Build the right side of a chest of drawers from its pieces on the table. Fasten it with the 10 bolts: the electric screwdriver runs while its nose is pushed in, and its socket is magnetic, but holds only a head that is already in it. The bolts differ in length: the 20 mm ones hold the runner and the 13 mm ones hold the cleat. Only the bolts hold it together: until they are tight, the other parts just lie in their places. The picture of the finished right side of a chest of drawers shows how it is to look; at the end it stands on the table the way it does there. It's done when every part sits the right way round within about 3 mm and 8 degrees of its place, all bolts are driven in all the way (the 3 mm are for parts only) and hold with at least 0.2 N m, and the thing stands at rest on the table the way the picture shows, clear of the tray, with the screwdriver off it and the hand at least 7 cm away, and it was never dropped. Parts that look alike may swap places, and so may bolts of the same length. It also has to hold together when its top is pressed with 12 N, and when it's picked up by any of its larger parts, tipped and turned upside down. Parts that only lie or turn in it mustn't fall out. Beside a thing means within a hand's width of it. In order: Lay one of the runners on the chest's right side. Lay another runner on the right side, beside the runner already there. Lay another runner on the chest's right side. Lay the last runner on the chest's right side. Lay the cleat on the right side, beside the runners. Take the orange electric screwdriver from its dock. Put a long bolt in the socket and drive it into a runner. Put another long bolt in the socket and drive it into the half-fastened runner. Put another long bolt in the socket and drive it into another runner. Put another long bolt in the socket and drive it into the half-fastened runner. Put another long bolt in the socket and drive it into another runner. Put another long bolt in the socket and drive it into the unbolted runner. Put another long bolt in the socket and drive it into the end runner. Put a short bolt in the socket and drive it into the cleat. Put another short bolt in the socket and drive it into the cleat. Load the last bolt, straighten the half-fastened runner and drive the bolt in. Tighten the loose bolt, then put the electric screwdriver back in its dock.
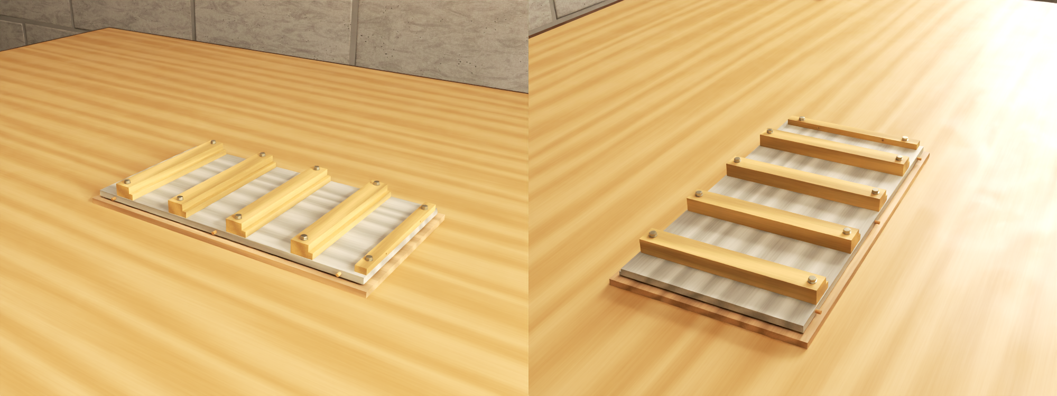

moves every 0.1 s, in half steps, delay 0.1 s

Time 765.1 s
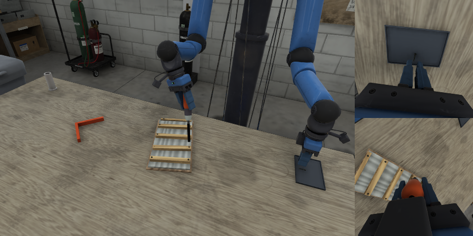C536 R508623439535590476558459430039e518586526 L614658399501600501456501410011e623586477

L508526497
L506524498
L504518499497498500500
L503512500
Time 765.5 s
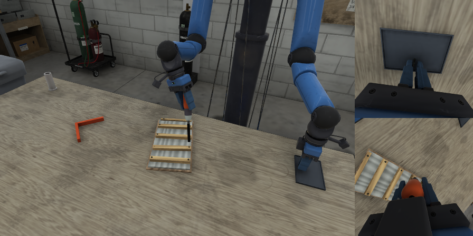C536 R508623439535590476558459430039e518586526 L615663398501600501456501410011e624585475

L501508502500500500500
L500504500
L500502500
hold
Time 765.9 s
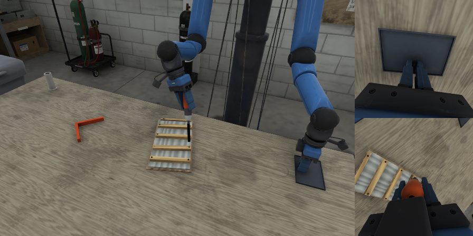C536 R508623439535590476558459430039e518586526 L615665398501600501457501410011e624585474

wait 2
L501498502500500500496
hold
L500500500
hold
L500500500500500500497
